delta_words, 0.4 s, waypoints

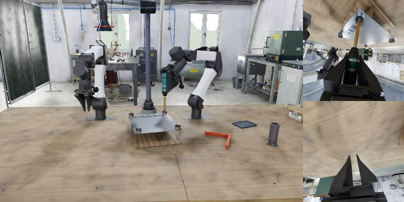R -327 363 1132, -1 93 -37, 100 0 -4, 18. L 78 290 1240, -62 61 -49, 62 0 -78, 33. Camera 502, 0 27 96, 100 0 0

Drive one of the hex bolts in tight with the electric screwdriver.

L right 0 close 10
